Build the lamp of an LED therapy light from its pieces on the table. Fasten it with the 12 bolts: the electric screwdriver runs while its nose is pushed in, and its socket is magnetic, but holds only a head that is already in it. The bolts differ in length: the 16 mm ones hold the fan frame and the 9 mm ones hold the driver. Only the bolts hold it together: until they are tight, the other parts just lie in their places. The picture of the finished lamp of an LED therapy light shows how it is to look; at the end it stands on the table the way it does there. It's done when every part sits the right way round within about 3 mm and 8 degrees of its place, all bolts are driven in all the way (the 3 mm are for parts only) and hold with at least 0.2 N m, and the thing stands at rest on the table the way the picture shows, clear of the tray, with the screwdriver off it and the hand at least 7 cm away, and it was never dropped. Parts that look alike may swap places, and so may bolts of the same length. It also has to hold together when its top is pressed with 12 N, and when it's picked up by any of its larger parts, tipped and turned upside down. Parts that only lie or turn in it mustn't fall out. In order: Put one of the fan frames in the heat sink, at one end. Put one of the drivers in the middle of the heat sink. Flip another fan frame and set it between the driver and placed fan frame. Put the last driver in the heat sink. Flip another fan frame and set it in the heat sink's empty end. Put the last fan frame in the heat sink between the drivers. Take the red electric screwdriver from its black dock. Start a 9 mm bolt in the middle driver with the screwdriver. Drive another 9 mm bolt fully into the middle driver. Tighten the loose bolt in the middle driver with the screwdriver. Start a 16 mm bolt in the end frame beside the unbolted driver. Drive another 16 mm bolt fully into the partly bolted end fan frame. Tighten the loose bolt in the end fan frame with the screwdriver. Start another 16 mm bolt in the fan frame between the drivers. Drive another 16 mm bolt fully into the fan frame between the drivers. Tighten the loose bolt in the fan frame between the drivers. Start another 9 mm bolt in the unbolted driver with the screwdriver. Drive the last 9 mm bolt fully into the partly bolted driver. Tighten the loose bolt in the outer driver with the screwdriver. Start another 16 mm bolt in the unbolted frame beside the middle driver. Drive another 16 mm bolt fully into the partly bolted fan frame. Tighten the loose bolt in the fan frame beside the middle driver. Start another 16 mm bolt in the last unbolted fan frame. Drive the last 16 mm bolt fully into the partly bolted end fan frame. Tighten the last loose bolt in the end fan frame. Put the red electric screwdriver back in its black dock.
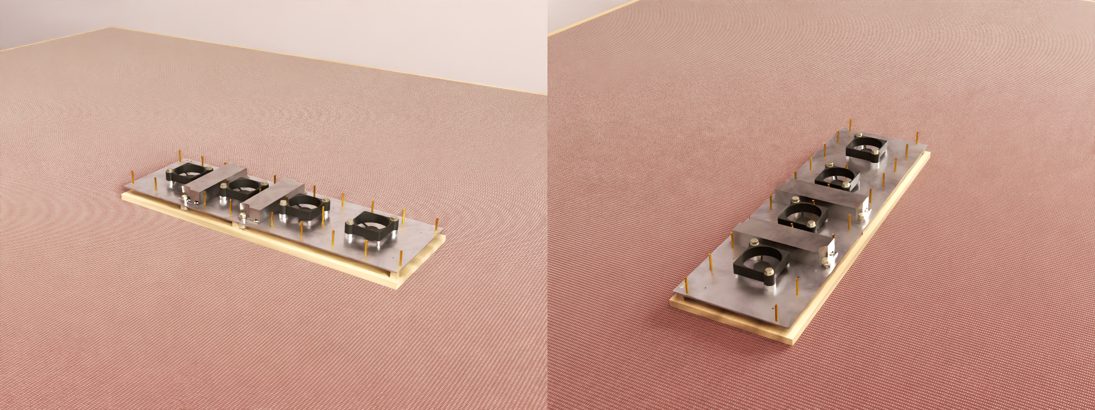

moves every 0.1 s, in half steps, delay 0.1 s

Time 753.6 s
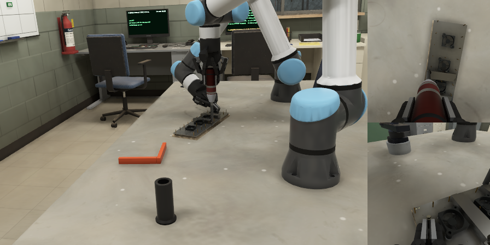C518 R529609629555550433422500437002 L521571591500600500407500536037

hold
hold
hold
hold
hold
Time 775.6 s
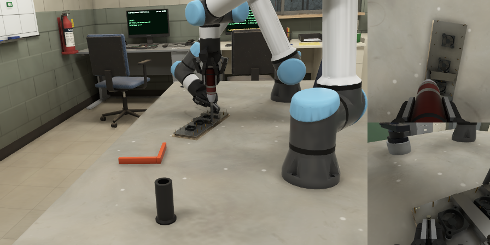C518 R529609629555550433422500437002 L521571591500600500407500536037

hold
hold
hold
hold
hold
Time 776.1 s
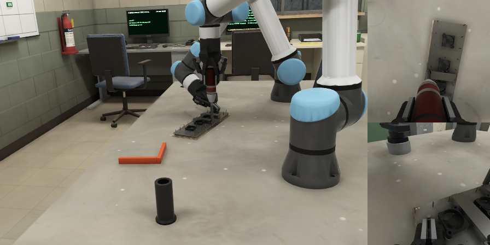C518 R529609629555550433422500437002 L521571591500600500407500536037

hold
hold
hold
hold
hold
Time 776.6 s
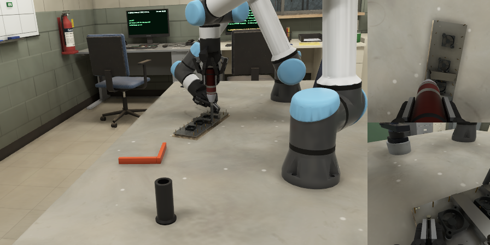C518 R529609629555550433422500437002 L521571591500600500407500536037

hold
hold
hold
hold
hold
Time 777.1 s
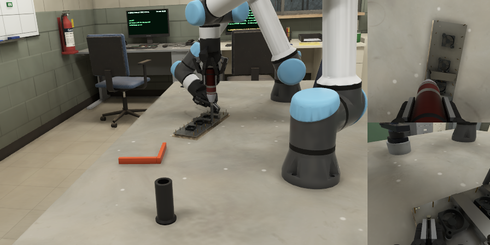C518 R529609629555550433422500437002 L521571591500600500407500536037

hold
hold
hold
hold
hold
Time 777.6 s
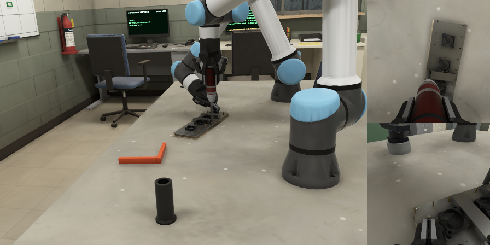C518 R529609629555550433422500437002 L521571591500600500407500536037

hold
hold
hold
hold
hold
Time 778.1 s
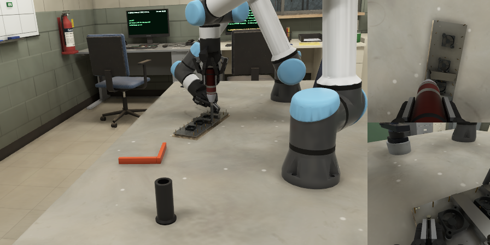C518 R529609629555550433422500437002 L521571591500600500407500536037

hold
hold
hold
hold
hold
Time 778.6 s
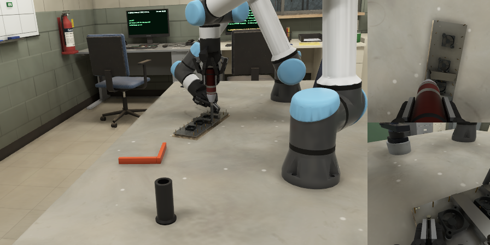C518 R529609629555550433422500437002 L521571591500600500407500536037

hold
hold
hold
hold
hold
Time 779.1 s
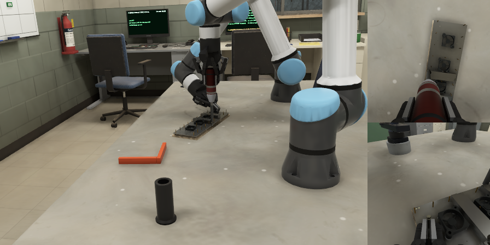C518 R529609629555550433422500437002 L521571591500600500407500536037

hold
hold
hold
hold
hold
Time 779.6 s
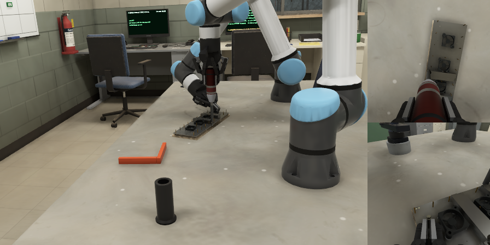C518 R529609629555550433422500437002 L521571591500600500407500536037

hold
hold
hold
hold
hold
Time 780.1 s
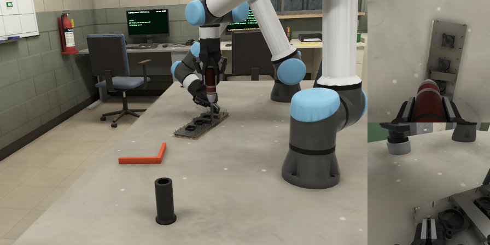C518 R529609629555550433422500437002 L521571591500600500407500536037

hold
hold
hold
hold
hold
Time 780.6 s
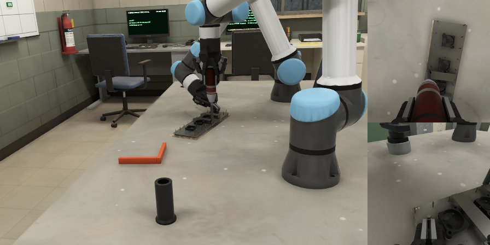C518 R529609629555550433422500437002 L521571591500600500407500536037

hold
hold
hold
hold
hold
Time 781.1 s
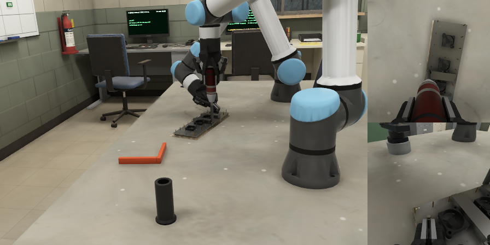C518 R529609629555550433422500437002 L521571591500600500407500536037

hold
hold
hold
hold
hold
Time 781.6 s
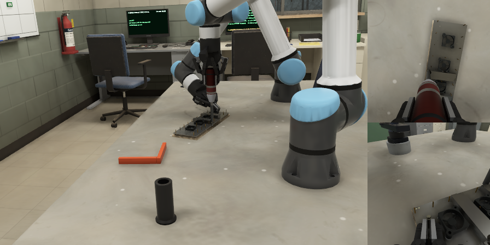C518 R529609629555550433422500437002 L521571591500600500407500536037

hold
hold
hold
hold
hold
